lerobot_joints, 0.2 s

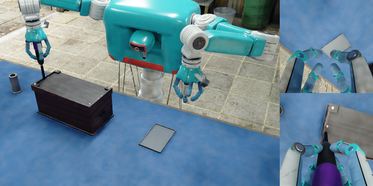R joints 96 77 -75 103 108 -93 -7, 456 -314 260, 2 2 -100, 58 82 3, 22, tips 0 -18 122, 18 0 122, 0 18 122, -17 0 122. L joints 81 73 -55 101 -79 104 51, 459 329 253, 0 -1 -100, 100 5 0, 24, tips 0 19 123, 19 0 123, 0 -19 123, -19 0 123. Torso joints 373. Base. Camera 1286 547 837, -75 -36 -56, -43 90 0
{"right_j1.pos": 96.0, "right_j2.pos": 76.7, "right_j3.pos": -74.5, "right_j4.pos": 102.6, "right_j5.pos": 107.8, "right_j6.pos": -93.3, "right_j7.pos": -7.2, "right_grip.pos": 18, "right_thumb_x.pos": 0.0, "right_thumb_y.pos": -17.8, "right_thumb_z.pos": 121.7, "right_index_x.pos": 17.5, "right_index_y.pos": 0.0, "right_index_z.pos": 122.1, "right_middle_x.pos": 0.0, "right_middle_y.pos": 17.8, "right_middle_z.pos": 122.4, "right_ring_x.pos": -17.3, "right_ring_y.pos": 0.0, "right_ring_z.pos": 122.0, "left_j1.pos": 80.8, "left_j2.pos": 73.2, "left_j3.pos": -54.6, "left_j4.pos": 100.6, "left_j5.pos": -79.4, "left_j6.pos": 103.7, "left_j7.pos": 50.6, "left_grip.pos": 19, "left_thumb_x.pos": 0.0, "left_thumb_y.pos": 18.8, "left_thumb_z.pos": 123.1, "left_index_x.pos": 18.9, "left_index_y.pos": 0.0, "left_index_z.pos": 123.0, "left_middle_x.pos": 0.0, "left_middle_y.pos": -18.6, "left_middle_z.pos": 123.2, "left_ring_x.pos": -18.6, "left_ring_y.pos": 0.0, "left_ring_z.pos": 123.1, "t1.pos": 372.7, "forward.pos": 0.0, "left.pos": 0.0, "turn_left.pos": 0.0}

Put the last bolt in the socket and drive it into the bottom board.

{"right_j1.pos": 95.4, "right_j2.pos": 76.6, "right_j3.pos": -74.8, "right_j4.pos": 102.8, "right_j5.pos": 107.5, "right_j6.pos": -92.8, "right_j7.pos": -7.3, "right_grip.pos": 6, "right_thumb_x.pos": -1.0, "right_thumb_y.pos": 5.2, "right_thumb_z.pos": 107.8, "right_index_x.pos": -13.3, "right_index_y.pos": -3.0, "right_index_z.pos": 100.3, "right_middle_x.pos": -5.0, "right_middle_y.pos": -15.3, "right_middle_z.pos": 99.3, "right_ring_x.pos": 16.7, "right_ring_y.pos": -2.0, "right_ring_z.pos": 97.1, "left_j1.pos": 80.9, "left_j2.pos": 73.0, "left_j3.pos": -54.6, "left_j4.pos": 100.5, "left_j5.pos": -79.4, "left_j6.pos": 103.8, "left_j7.pos": 50.6, "left_grip.pos": 19, "left_thumb_x.pos": 0.0, "left_thumb_y.pos": 18.4, "left_thumb_z.pos": 123.5, "left_index_x.pos": 19.0, "left_index_y.pos": 0.0, "left_index_z.pos": 122.9, "left_middle_x.pos": 0.0, "left_middle_y.pos": -18.5, "left_middle_z.pos": 123.2, "left_ring_x.pos": -18.9, "left_ring_y.pos": 0.0, "left_ring_z.pos": 123.1, "t1.pos": 372.5, "forward.pos": 0.1, "left.pos": 0.0, "turn_left.pos": 0.0}
